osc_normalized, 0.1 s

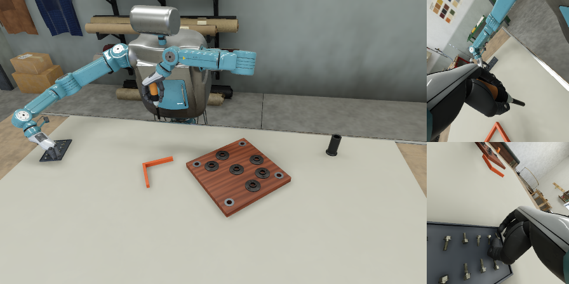R 615 -404 760, 6 9 -99, 44 89 11, 8, tips 18 30 106, 18 64 107, 6 44 74. L 400 26 976, 9 1 -100, -17 99 -1, 22, tips 15 -22 124, 25 -60 126, 6 -58 126. Base. Camera 1351 481 1550, -76 -16 -63, -18 98 -3

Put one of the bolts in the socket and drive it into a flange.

[0.000, 0.000, 0.000, 0.000, 0.000, 0.000, 0.88, 0.000, 0.005, -0.008, 0.002, -0.006, -0.008, 0.000, 0.000, 0.000, 0.000, 0.000, 0.000, 0.000, 0.000, 0.000, 0.85, 0.000, 0.000, 0.000, 0.000, 0.000, 0.000, 0.000, 0.000, 0.000, 0.000, 0.000, 0.000]
